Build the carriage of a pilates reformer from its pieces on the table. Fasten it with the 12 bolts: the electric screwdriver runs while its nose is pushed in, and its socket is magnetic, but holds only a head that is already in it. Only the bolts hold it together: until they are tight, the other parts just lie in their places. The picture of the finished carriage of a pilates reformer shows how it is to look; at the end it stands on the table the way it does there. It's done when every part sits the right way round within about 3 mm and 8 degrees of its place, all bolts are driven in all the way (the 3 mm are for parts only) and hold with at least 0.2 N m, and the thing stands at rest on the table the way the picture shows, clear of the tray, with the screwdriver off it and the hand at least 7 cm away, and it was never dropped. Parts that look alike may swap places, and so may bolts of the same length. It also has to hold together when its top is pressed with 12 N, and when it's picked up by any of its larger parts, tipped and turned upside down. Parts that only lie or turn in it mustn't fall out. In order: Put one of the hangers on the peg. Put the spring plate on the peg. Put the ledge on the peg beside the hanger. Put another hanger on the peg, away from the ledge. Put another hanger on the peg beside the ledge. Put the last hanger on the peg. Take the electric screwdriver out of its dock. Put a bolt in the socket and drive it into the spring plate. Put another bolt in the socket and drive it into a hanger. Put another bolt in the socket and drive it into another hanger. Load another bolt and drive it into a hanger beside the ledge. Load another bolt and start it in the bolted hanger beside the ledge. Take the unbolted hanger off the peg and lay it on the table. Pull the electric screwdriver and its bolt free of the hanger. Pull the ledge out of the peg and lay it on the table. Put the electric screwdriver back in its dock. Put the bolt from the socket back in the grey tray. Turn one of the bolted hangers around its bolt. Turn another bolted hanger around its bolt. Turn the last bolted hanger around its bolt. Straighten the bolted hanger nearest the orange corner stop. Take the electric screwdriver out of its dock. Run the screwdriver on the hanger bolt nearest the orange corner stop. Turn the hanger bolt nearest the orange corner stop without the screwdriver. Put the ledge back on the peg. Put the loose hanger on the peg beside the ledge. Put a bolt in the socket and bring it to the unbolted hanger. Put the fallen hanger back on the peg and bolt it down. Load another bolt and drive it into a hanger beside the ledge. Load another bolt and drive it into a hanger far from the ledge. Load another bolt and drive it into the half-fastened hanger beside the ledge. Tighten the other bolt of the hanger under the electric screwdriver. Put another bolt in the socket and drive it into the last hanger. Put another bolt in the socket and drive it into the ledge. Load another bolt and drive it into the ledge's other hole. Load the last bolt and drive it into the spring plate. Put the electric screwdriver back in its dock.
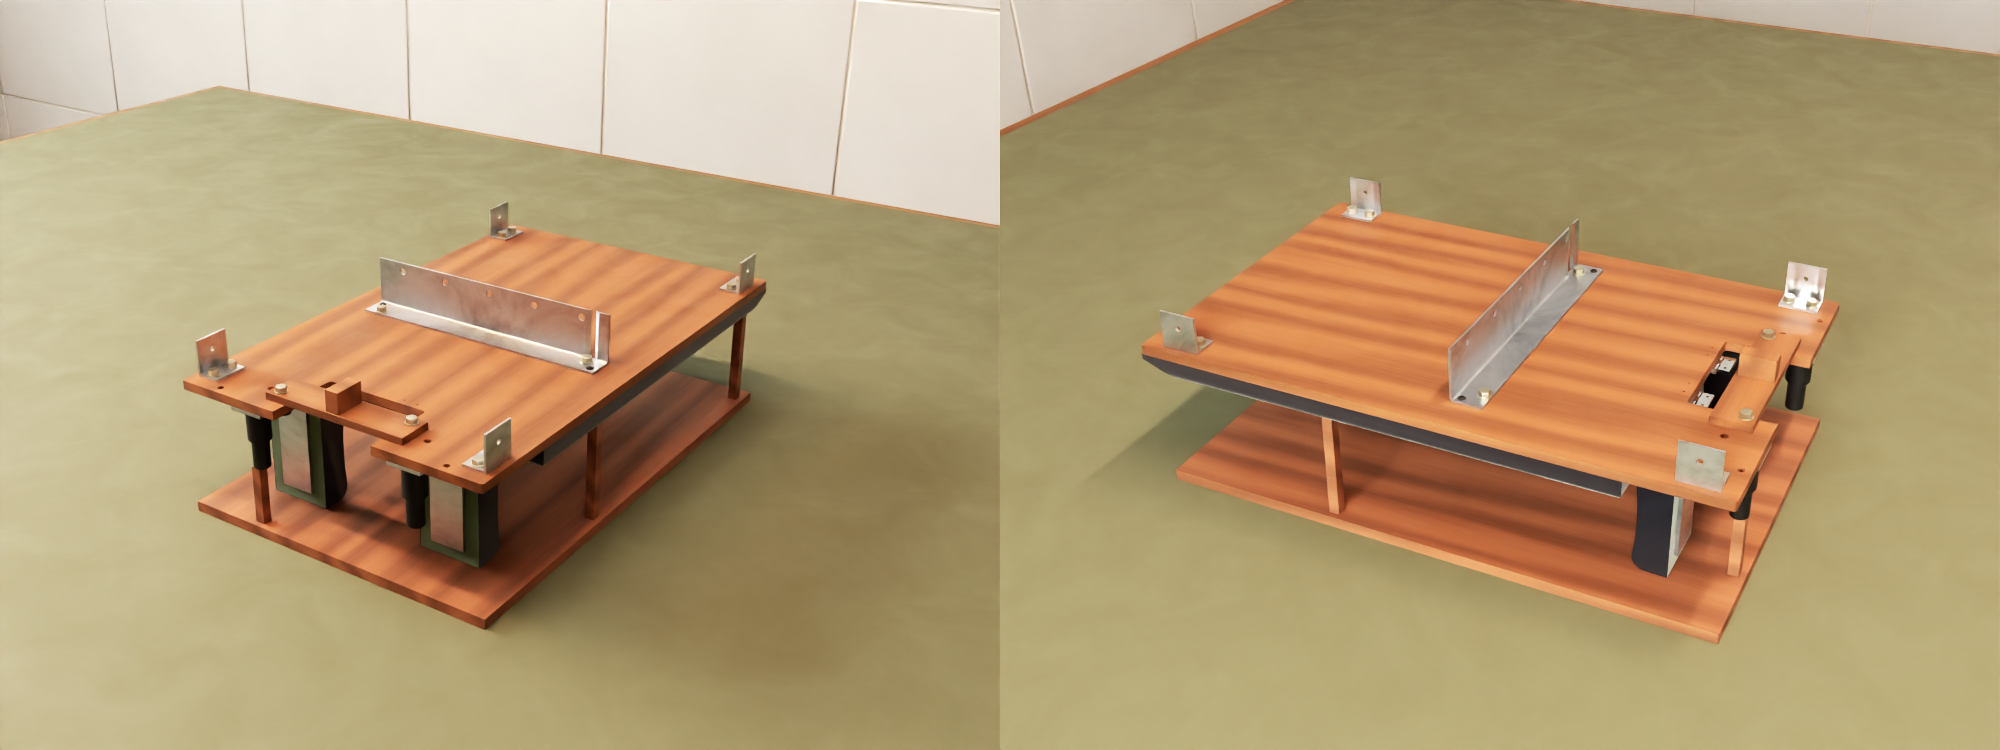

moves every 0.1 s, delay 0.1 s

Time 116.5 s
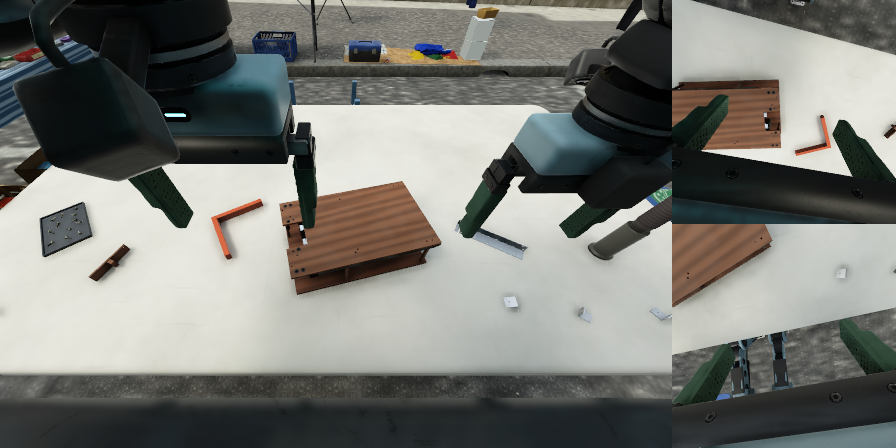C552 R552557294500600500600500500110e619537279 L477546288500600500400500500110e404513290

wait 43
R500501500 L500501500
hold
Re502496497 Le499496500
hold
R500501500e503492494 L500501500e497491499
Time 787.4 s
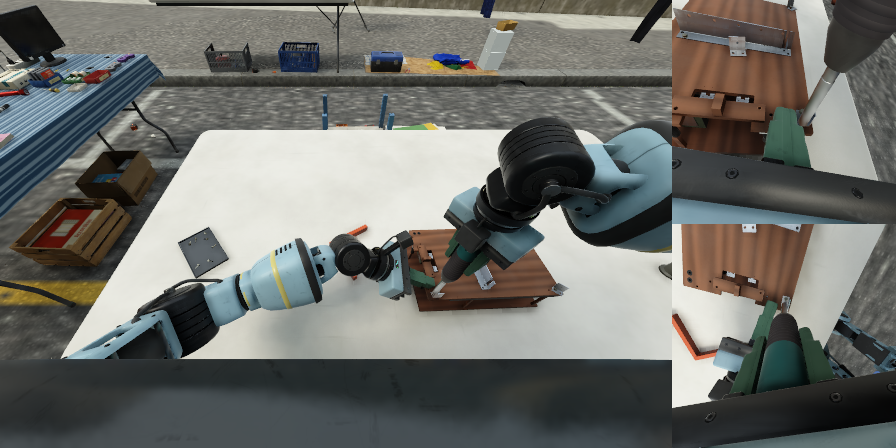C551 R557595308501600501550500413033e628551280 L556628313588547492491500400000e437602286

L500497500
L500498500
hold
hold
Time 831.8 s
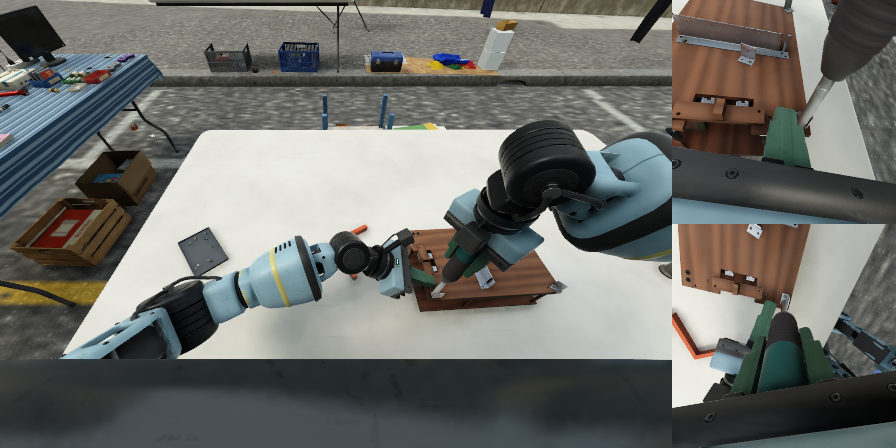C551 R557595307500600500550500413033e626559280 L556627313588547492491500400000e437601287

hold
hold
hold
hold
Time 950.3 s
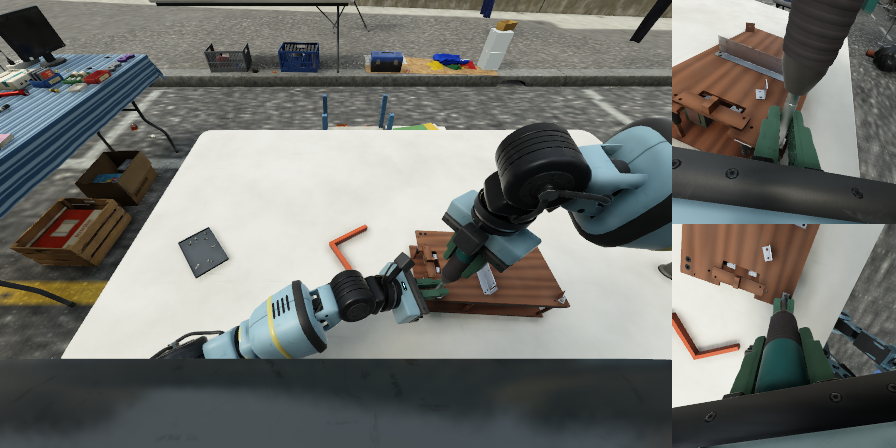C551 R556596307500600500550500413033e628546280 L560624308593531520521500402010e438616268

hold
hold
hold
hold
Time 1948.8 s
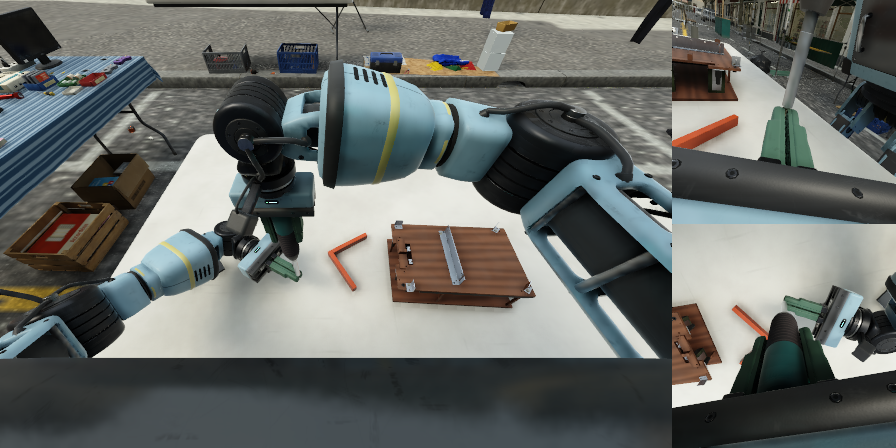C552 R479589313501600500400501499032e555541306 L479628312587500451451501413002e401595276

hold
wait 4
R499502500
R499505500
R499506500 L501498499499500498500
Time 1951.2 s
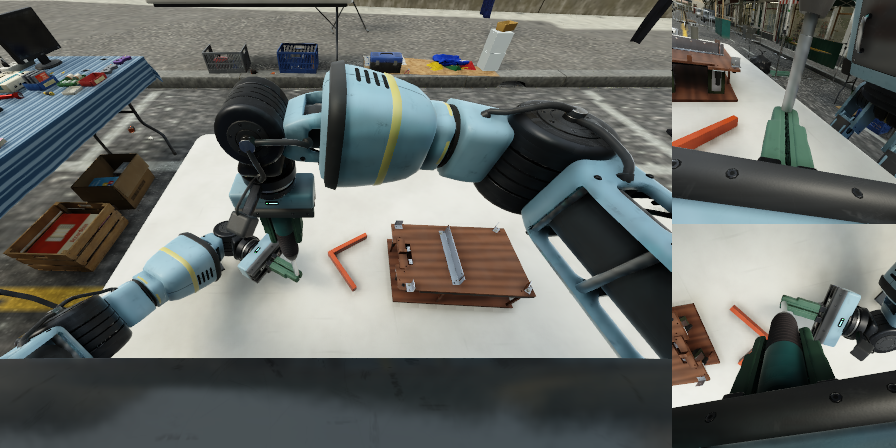C552 R478589313500600500400500499032e555541306 L479627312587500451451501413002e402599273

hold
hold
hold
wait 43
L500500500500500500514
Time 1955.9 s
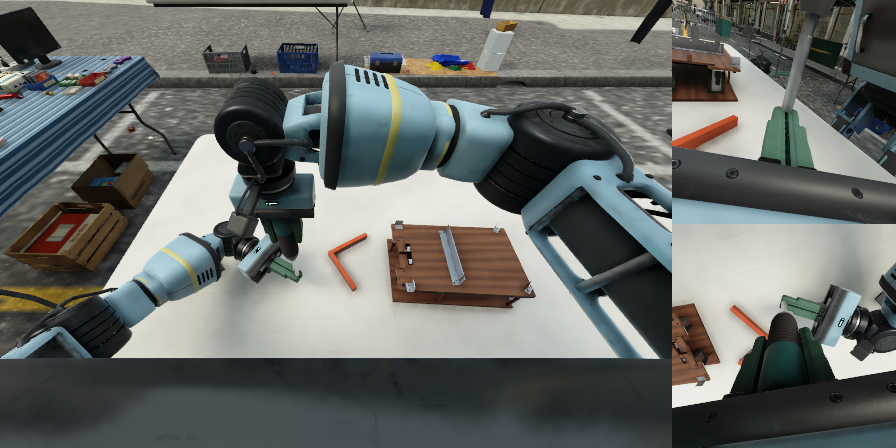C552 R478589313500600500400500499032e555541306 L480627312587500451451501413002e402599273

L500500500500500500507
hold
L500500500500500499496
R500498500 L499500500
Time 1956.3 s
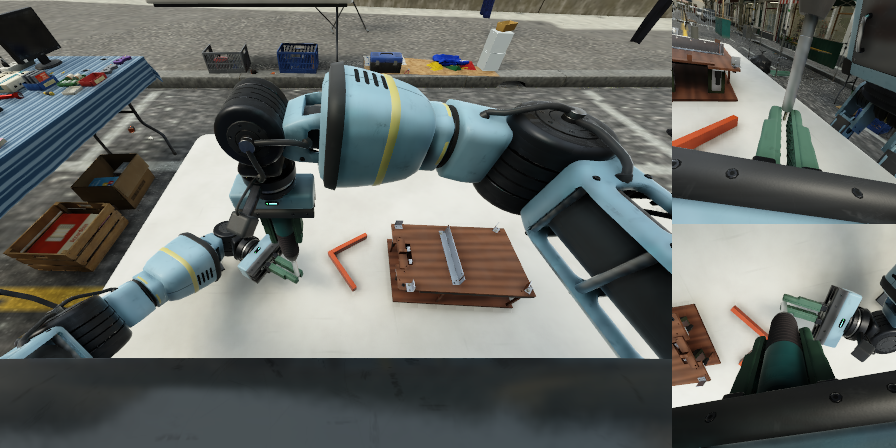C552 R478589312500600500400500499032e555541306 L480627312587500451451501413011e402599273

R500494500 L497500502
R501489501 L492500504499500501497
R505483503 L485500508500501502500
R512479508 L478502512501500505500
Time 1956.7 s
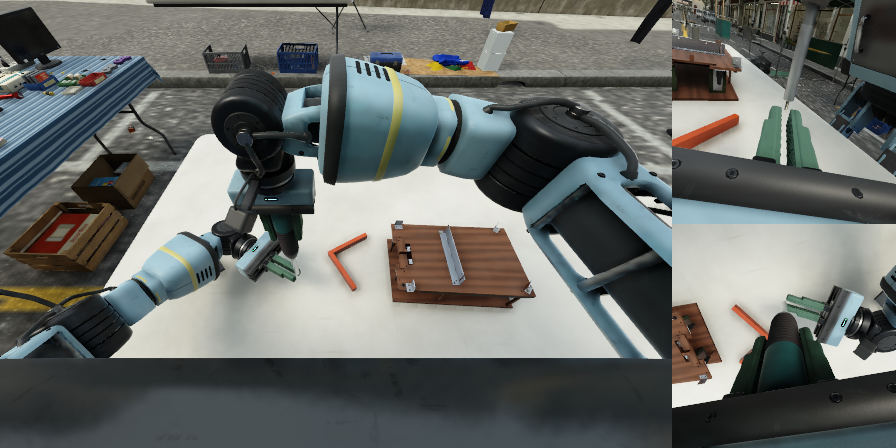C552 R480584313500600500400500499032e556539306 L475627315587501450450500413006e402598274

R525483515 L470503515503500511500
R536491522 L463505516505500517500
R542497525 L460506517506499521500
R544499526 L460508516507498524500
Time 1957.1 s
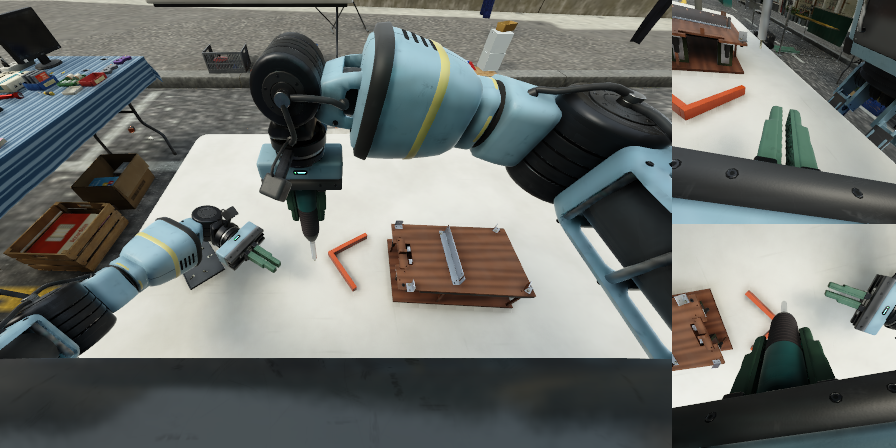C552 R493581321500600500400500499032e568537306 L461629321585523452452495413006e396591277

R544500526 L460508516508498525500e477473503
R544500526 L460508516508497526500
R543501526 L460507516508497527500
R543501527 L461507516509496527500
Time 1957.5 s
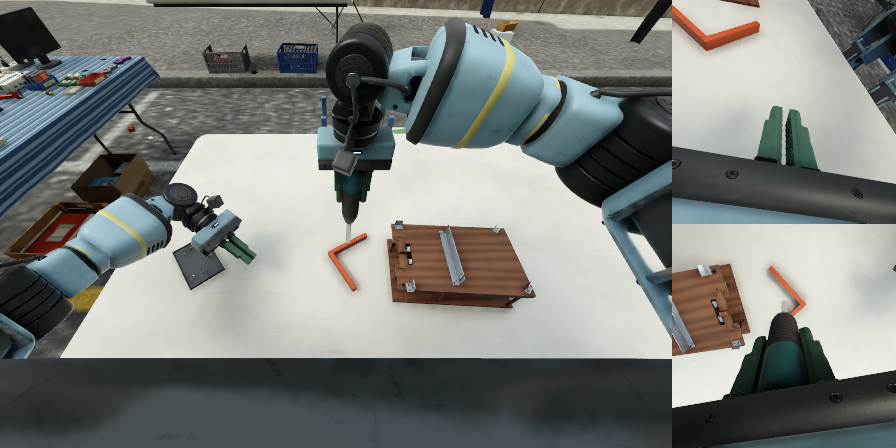C552 R512581333500600500400500499032e583538304 L444633328570559460459487410006e386580278

R544500527 L460506516510495527500
R545500526 L459506516510495527500
R543501526 L459506517510494527500
R540502525 L458505518511494526500
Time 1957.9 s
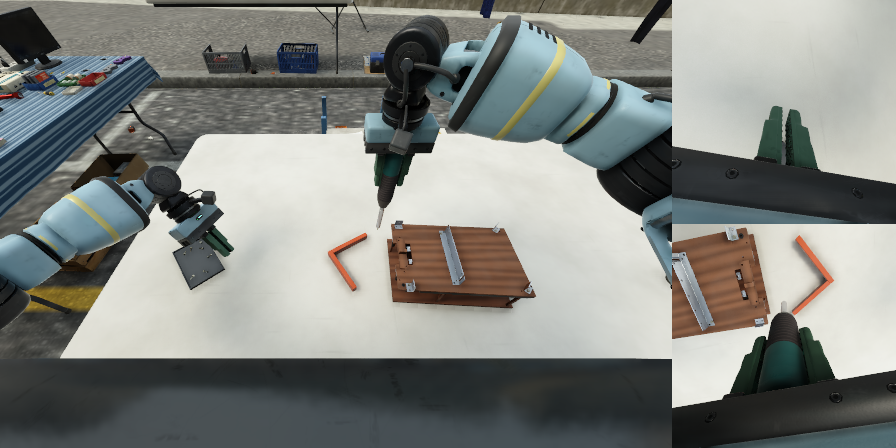C552 R531582344500600500400500499032e593539301 L426635335543587475472487405006e380572276

R533505520 L457504518511494524500e490483497
R525508514 L457504518511494523500
R514509508 L456505518511495521500
R504507503 L459507517509496517500
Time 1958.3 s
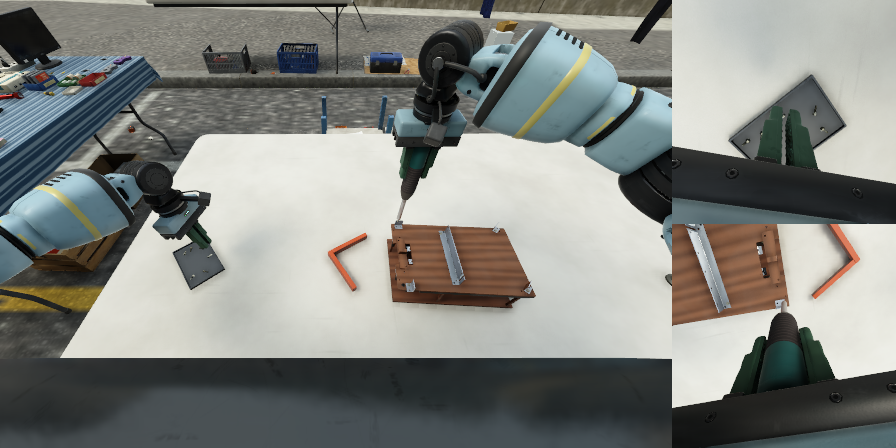C552 R542586351500600499400500499032e598541299 L408638343512599493483495402006e377566275

R500503500 L468512513506497512500
R499501499 L480517508504498507500
L491515503502499503500
R500500500 L497510500
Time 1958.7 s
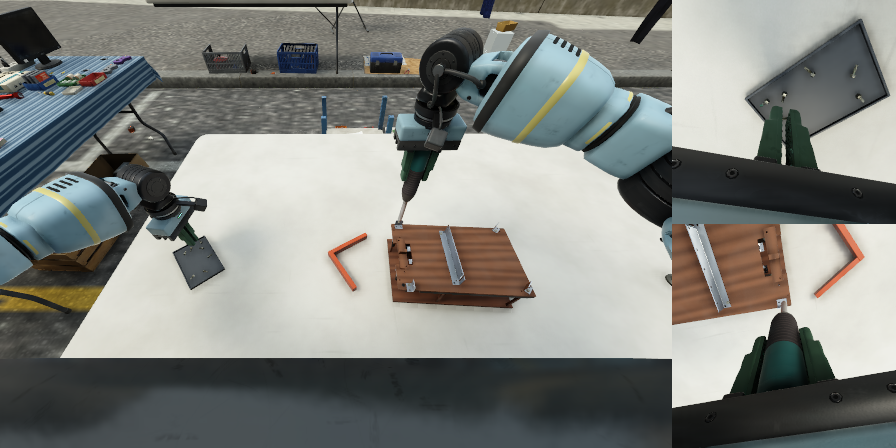C552 R542587351500600500400500499032e598542299 L398643347501600500487500401006e377568275

L501506500
L501504500
hold
hold
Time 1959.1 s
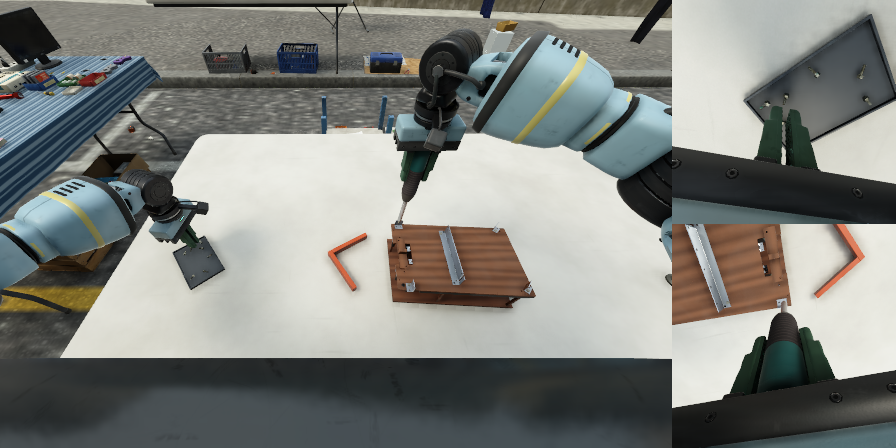C552 R542587351500600500400500499032e598542299 L398645347501600500487500401006e378568276

hold
hold
hold
hold
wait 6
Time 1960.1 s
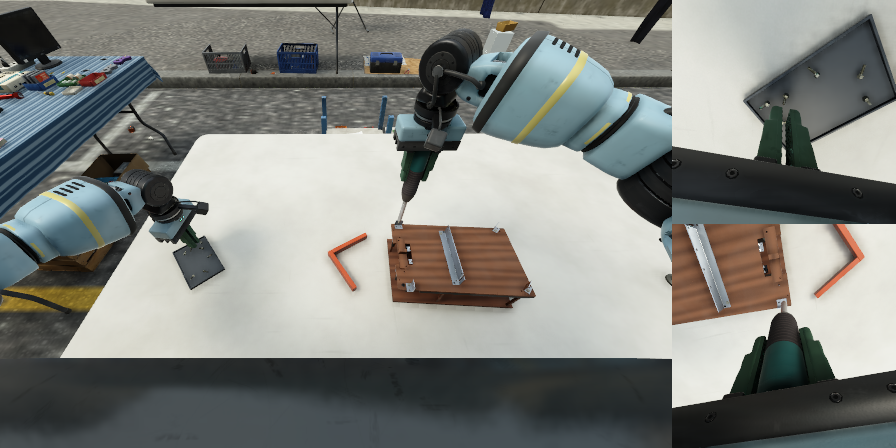C552 R542587351500600500400500499032e598542299 L398645347501600500487500401006e378568276

hold
hold
hold
hold
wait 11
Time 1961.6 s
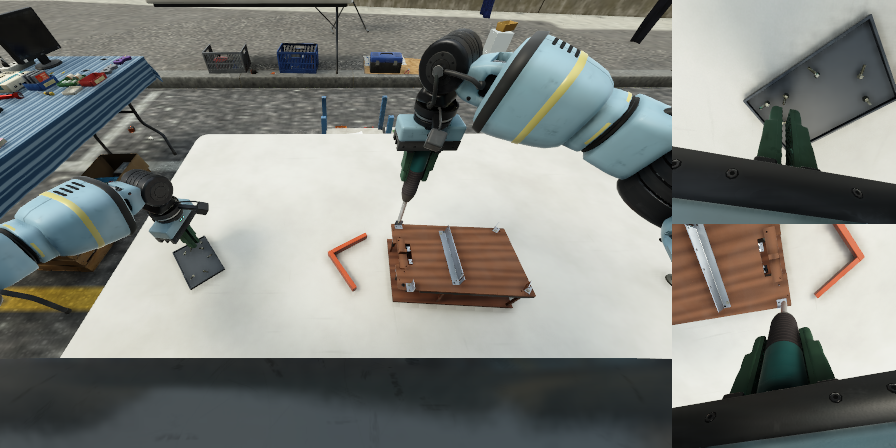C552 R542587351500600500400500499032e598542299 L398645347501600500487500401006e378568276

hold
hold
hold
hold
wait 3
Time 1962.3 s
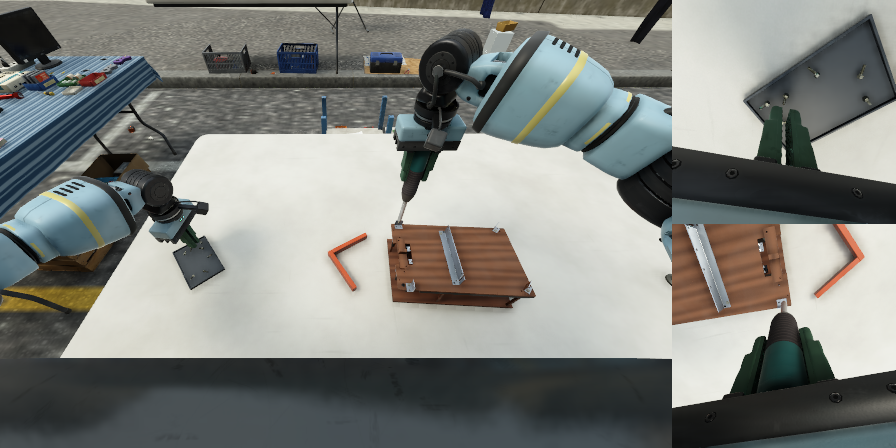C552 R542587351500600500400500499032e598542299 L398645347501600500487500401006e378568276

hold
hold
hold
hold
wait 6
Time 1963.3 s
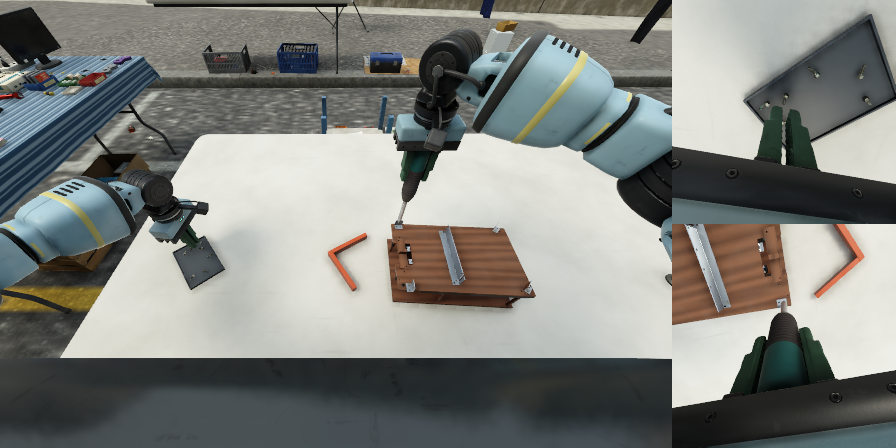C552 R542587351500600500400500499032e598542299 L398645347501600500487500401006e378568276

hold
hold
hold
hold
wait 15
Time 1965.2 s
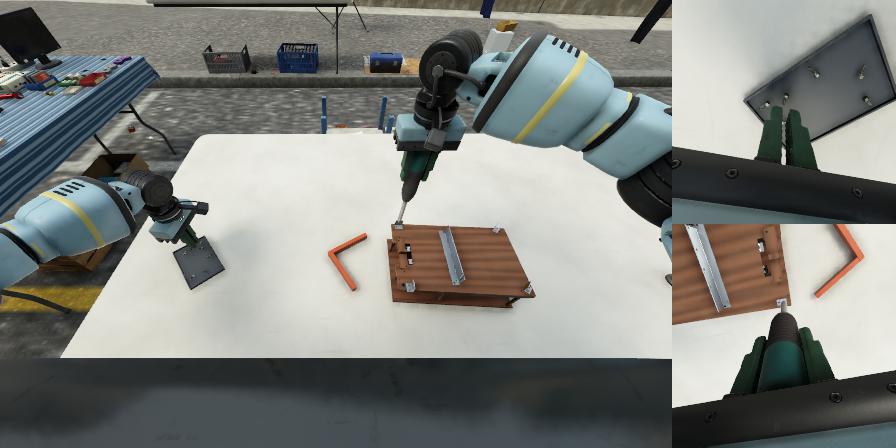C552 R542587351500600500400500499032e598542299 L398645347501600500487500401006e378568276

hold
hold
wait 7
R500500500
R500502501
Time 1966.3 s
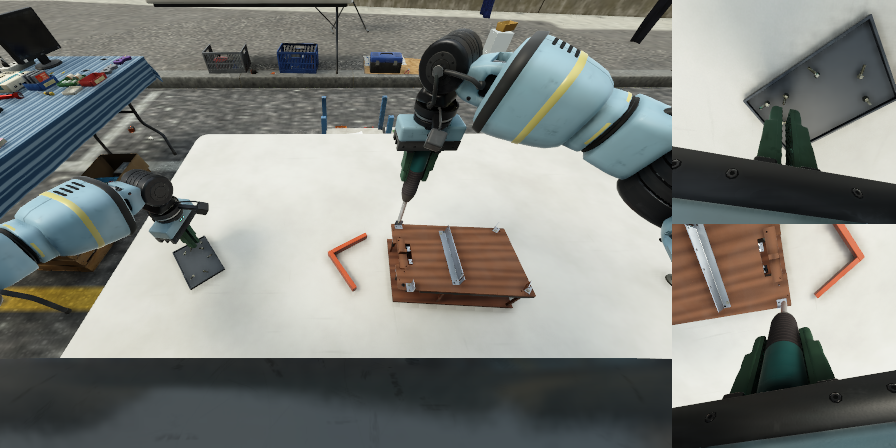C552 R542587351500600500400500499032e598542299 L398645347501600500487500401006e378568276

R500504502
R499504501
R499504500
R500504500
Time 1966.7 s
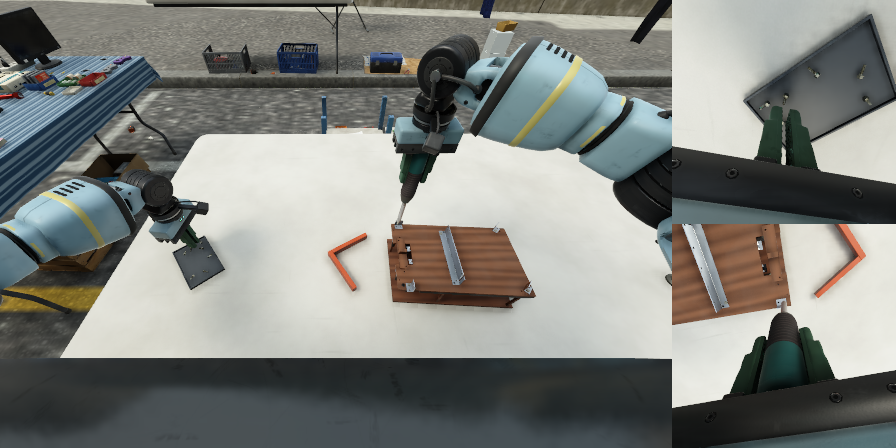C552 R542590352500600500400500499032e597543299 L398645347501600500487500401006e378568275

R500504501
R500504501
R500504500
R500503500
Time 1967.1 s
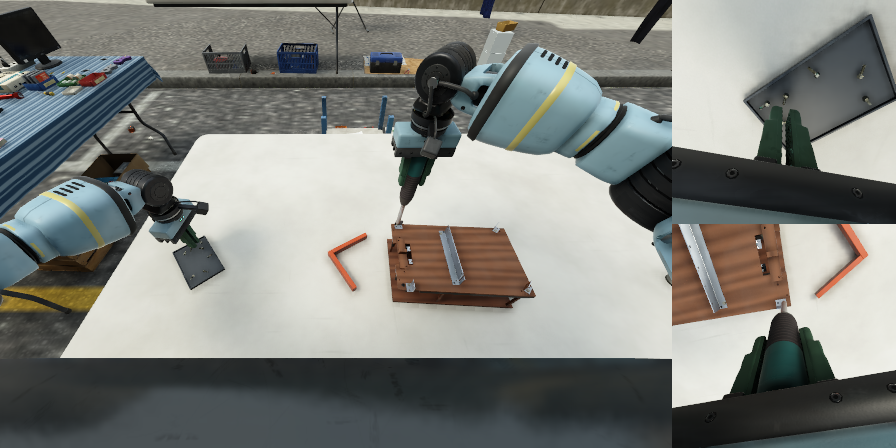C552 R542592352500600500400500499032e597544299 L398645347501600500487500401006e378568276

R500502501
R500502501
hold
R500501500
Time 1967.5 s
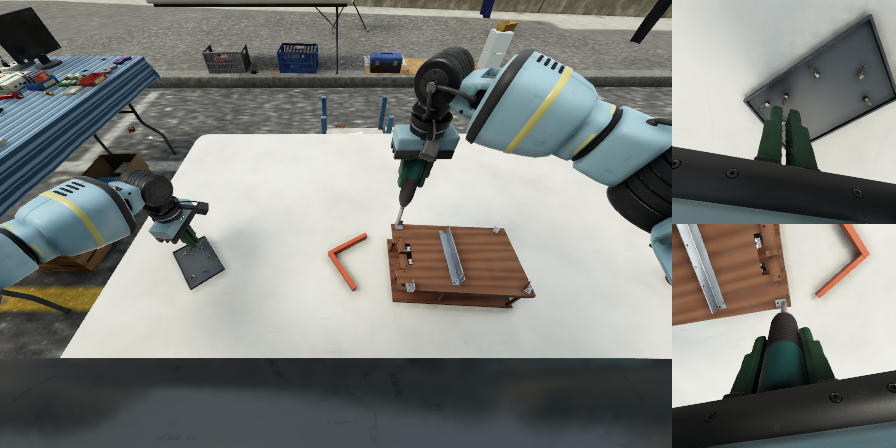C552 R542593352500600500400500499032e597545299 L398645347501600500487500401006e378568276

R500501500
R500502499
R500501499
R500501500
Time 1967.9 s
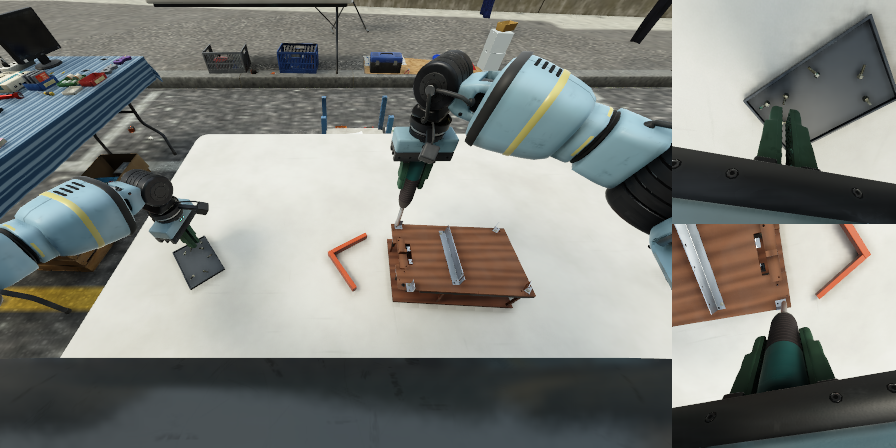C552 R542594352500600500400500499032e597545299 L398645347501600500487500401006e378568276

hold
R500501500
R500501500
R500501500
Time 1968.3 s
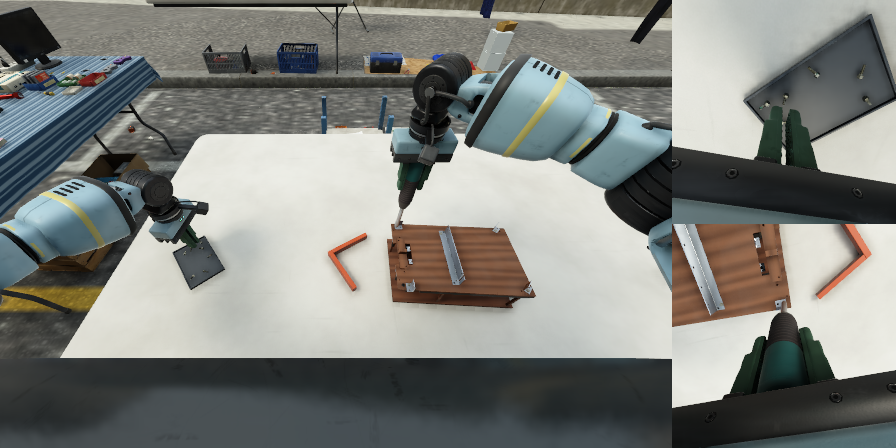C552 R542595352500600500400500499032e597545299 L398645347501600500487500401006e378568276

R500499500
hold
hold
hold
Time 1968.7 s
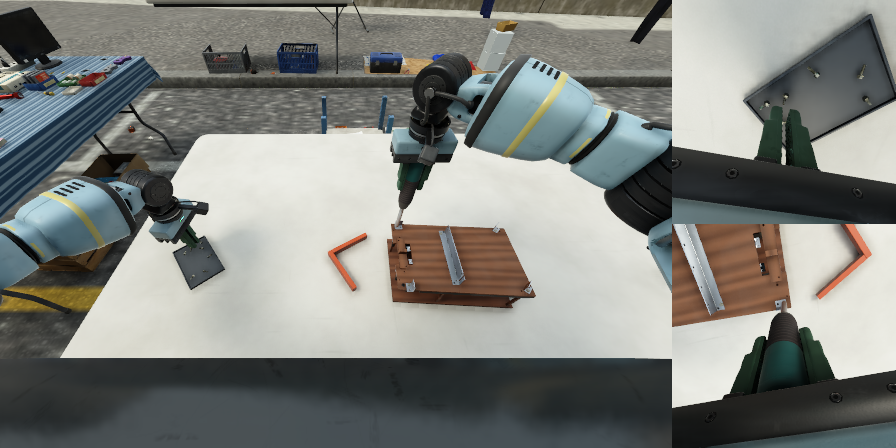C552 R542595352500600500400500499032e597545299 L398645347501600500487500401006e378568276

hold
hold
hold
hold
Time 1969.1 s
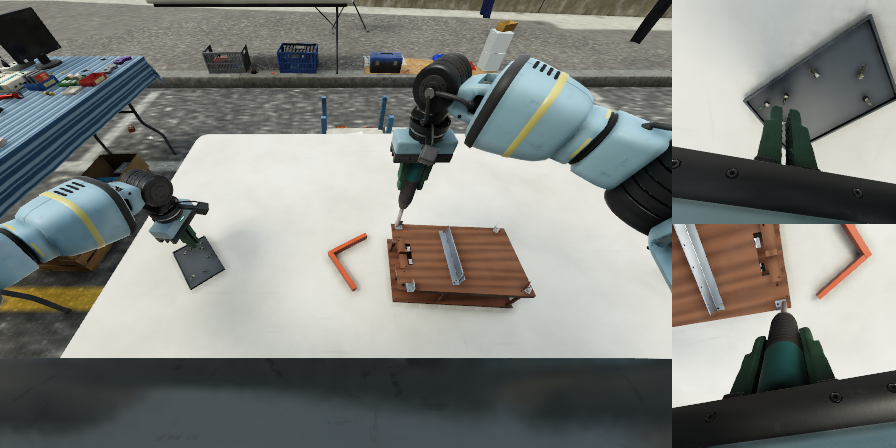C552 R542595352500600500400500499032e597546299 L398645347501600500487500401006e378568276

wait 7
R500500500
R500500499
hold
R499500499
R499500500
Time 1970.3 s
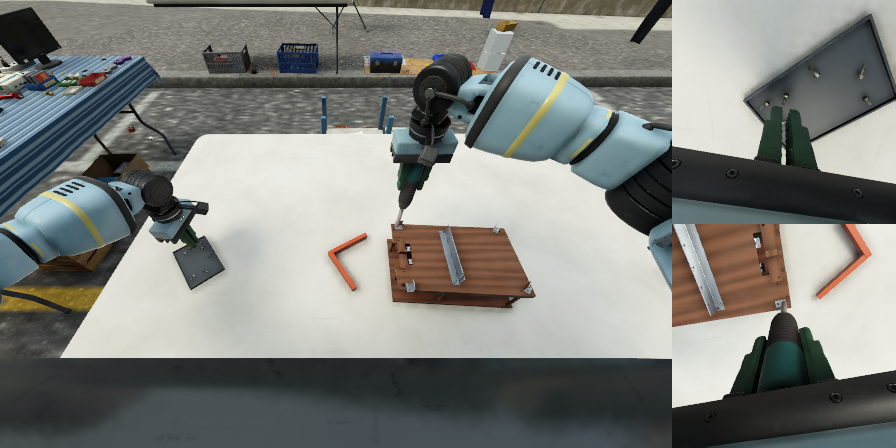C552 R542595352500600500400500499032e597546299 L398645347501600500487500401006e378568276

R499499501
hold
hold
R500500501
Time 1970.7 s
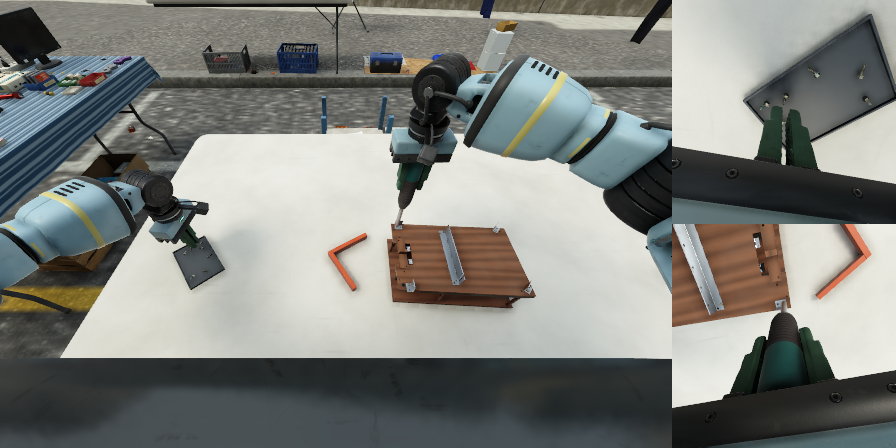C552 R542595352500600499400500499032e597545299 L398645347501600500487500401006e378568276

R501499501
R502499500
R501500499
hold
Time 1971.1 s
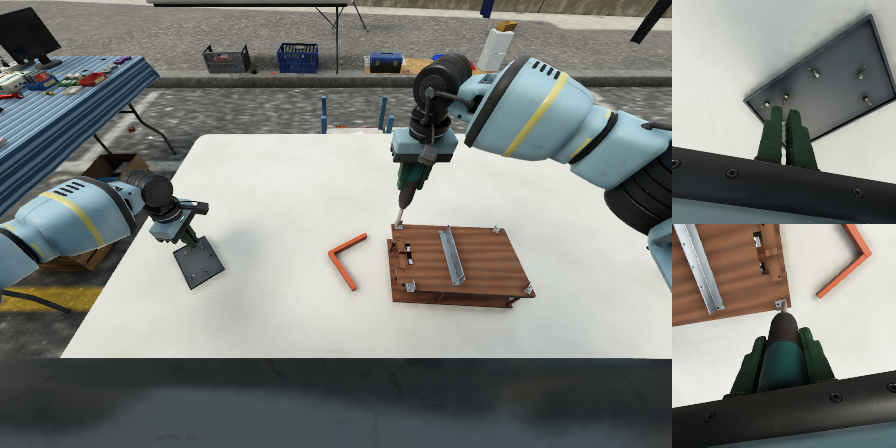C552 R542595352500600500400500499032e597546299 L398645347501600500487500401006e378568276

R500500498
R499500498
hold
R498500500
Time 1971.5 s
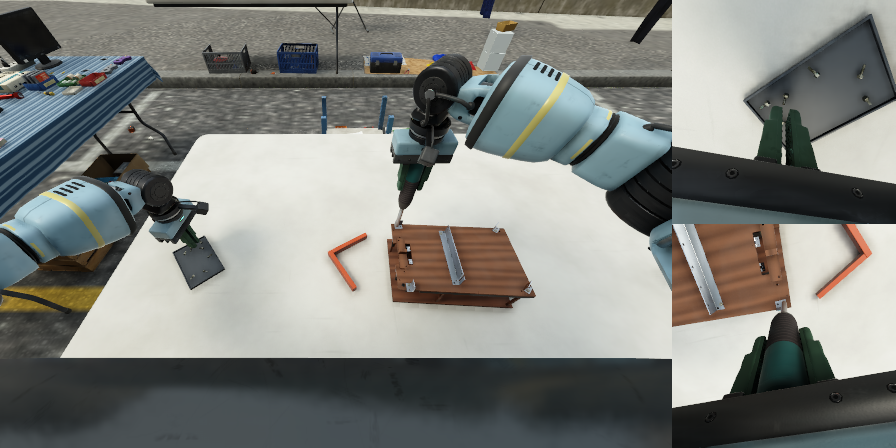C552 R542595352500600501400500499032e598546299 L398645347501600500487500401006e378568276

hold
R499500500
R500499500
R501499500
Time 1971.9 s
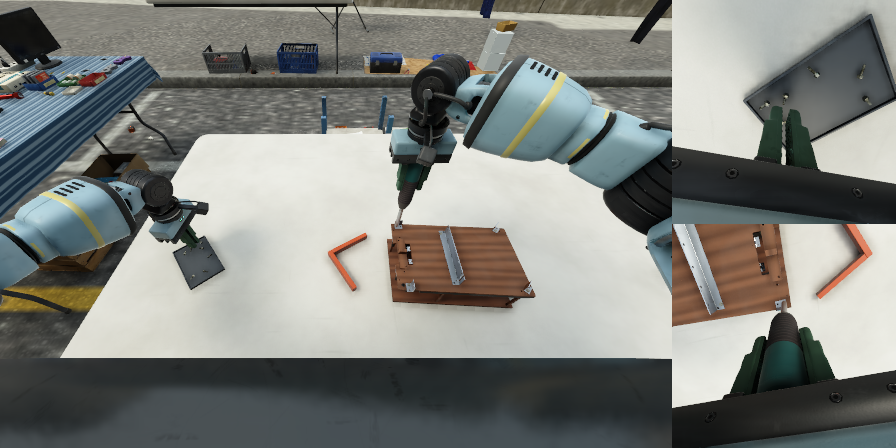C552 R542595352501600500400501499032e597545299 L398645347501600500487500401006e378568276

hold
hold
hold
Re497514500
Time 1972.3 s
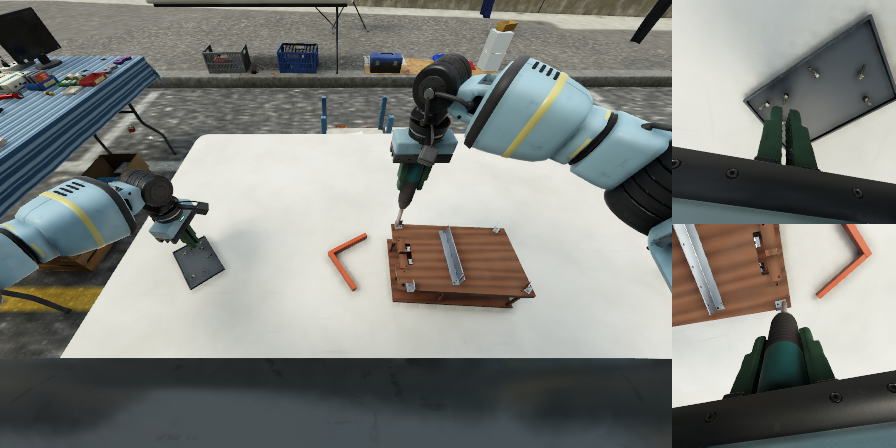C552 R542595352500600500400500499032e597546299 L398645347501600500487500401006e378568276

hold
hold
R500501500
R500505500
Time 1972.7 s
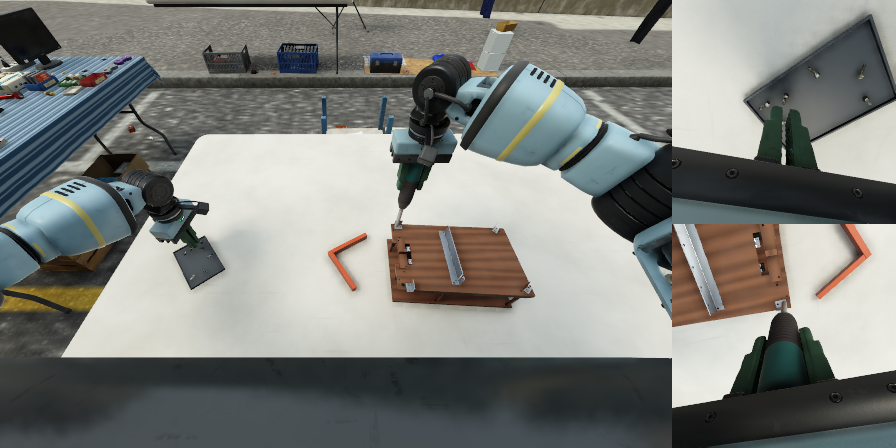C552 R542595352500600500400500499032e597550299 L398645347501600500487500401006e378569276

R500509500
hold
hold
R500505500500501500500
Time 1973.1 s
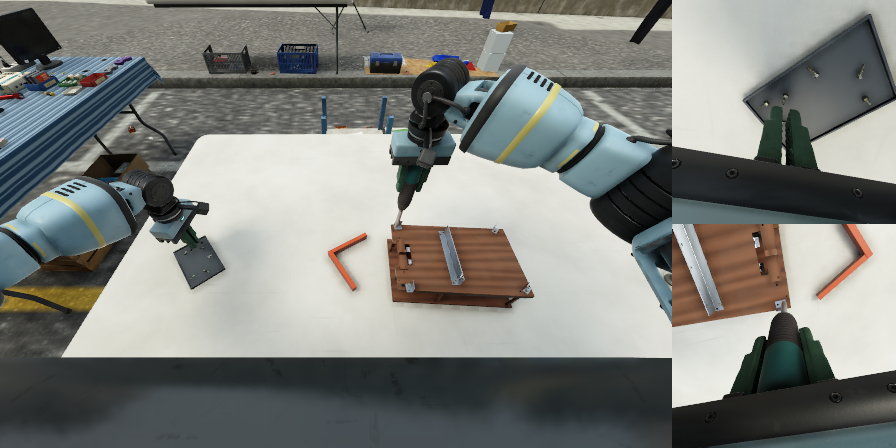C552 R542596353500600500400500499032e597550300 L398646347501600500487500401006e378569276

hold
R500505500
R500505501
hold
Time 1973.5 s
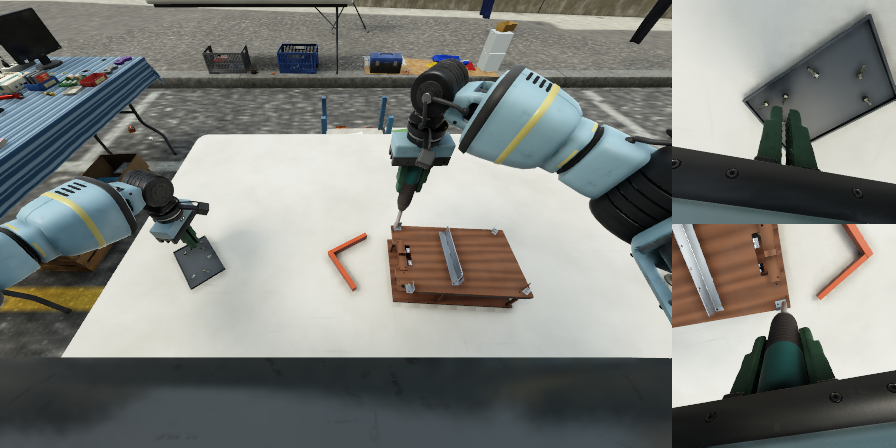C552 R542597353500600500400500500032e597550299 L398645347501600500487500401006e378569276

R500505500
R500505499499501500500
R500505500
R501506500
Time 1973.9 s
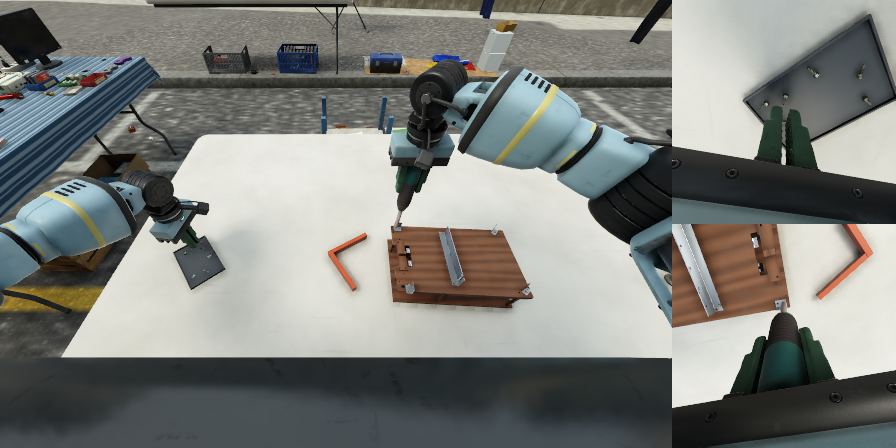C552 R542597353500600500400500501032e596551300 L398645347501600500487500401006e378569276

hold
hold
hold
hold
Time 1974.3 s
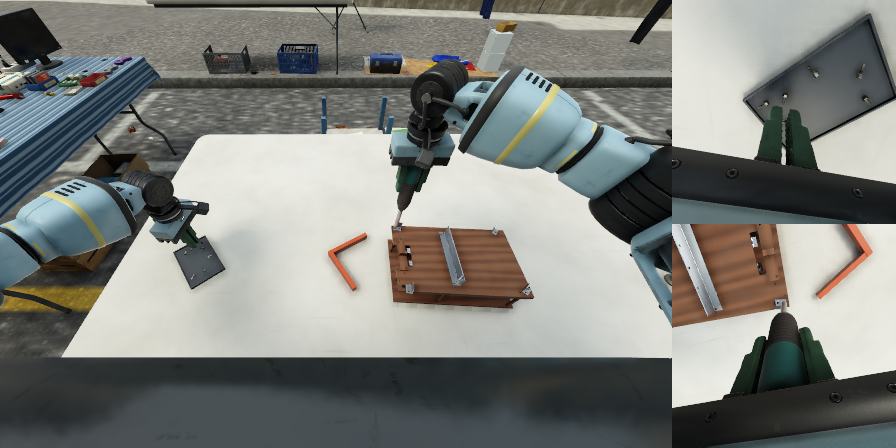C552 R542597353500600500400500501032e596550300 L398645347501600500487500401006e378569276

R501505500500501500500
R501501500
R501497500
R500500500
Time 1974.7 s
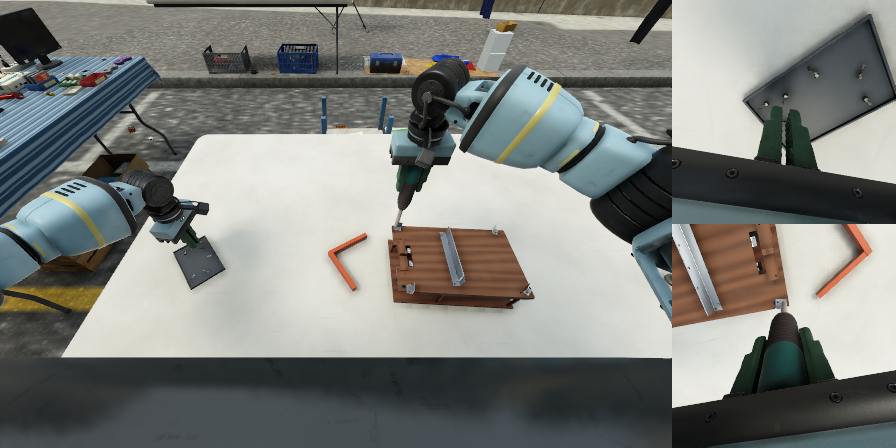C552 R542595353500600500400500501032e597550299 L398645347501600500487500401006e378569276

R500504500
R500504500500501500500
hold
hold
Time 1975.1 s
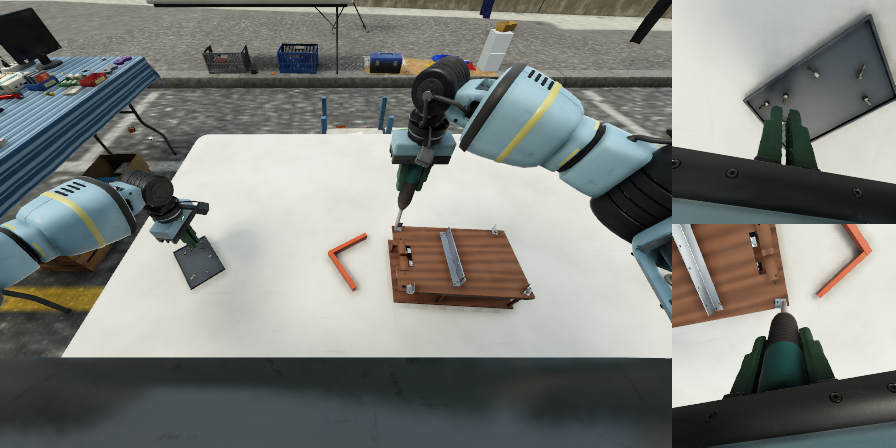C552 R542596353500600500400500502032e596550299 L398645347501600500487500401006e378569276

hold
Re499510500
hold
R500501500
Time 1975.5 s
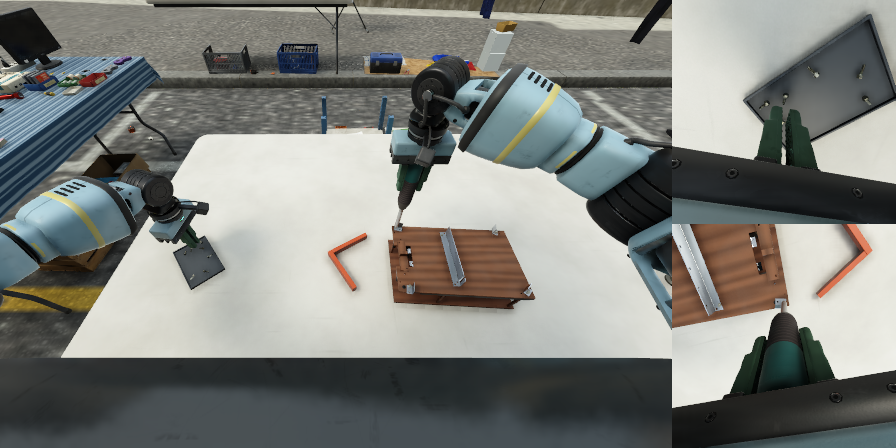C552 R542596353501600500400501502032e596552299 L398645347501600500487500401006e378569276

R500498500
R500499500
R500499500
hold
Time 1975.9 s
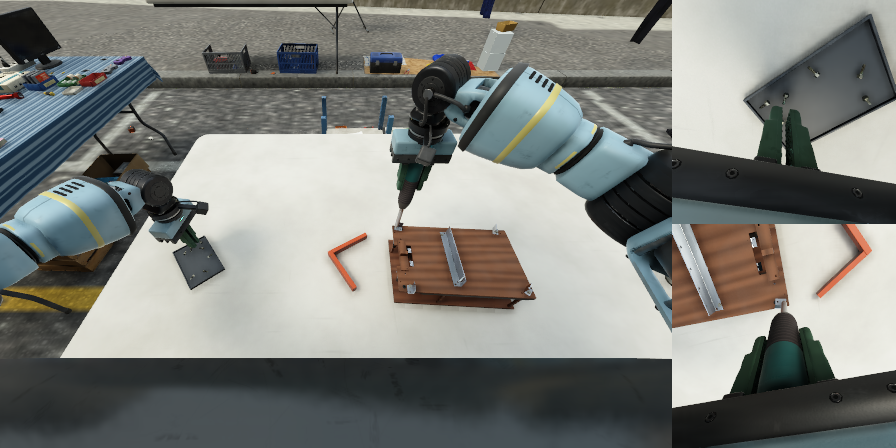C552 R542595352501600500400501502032e596552299 L398645347501600500487500401006e378568276

R500500500
R500500500
R500500500
R500499500
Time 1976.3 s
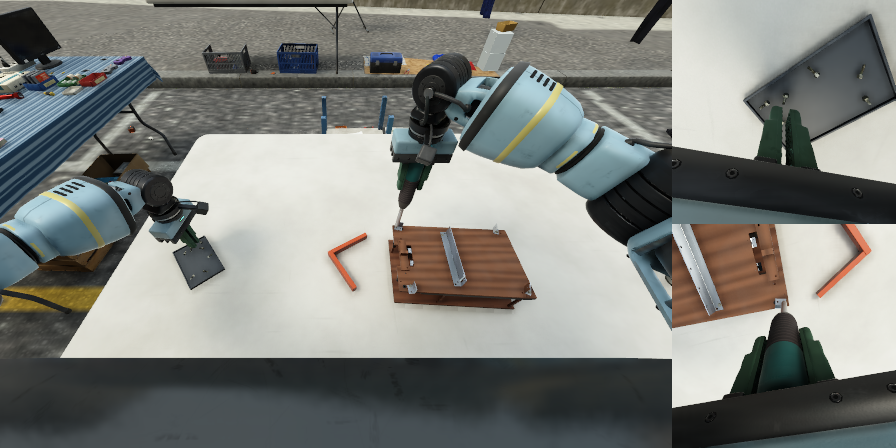C552 R542595352500600500400501502032e596551299 L398645347501600500487500401006e378568276

hold
hold
hold
hold
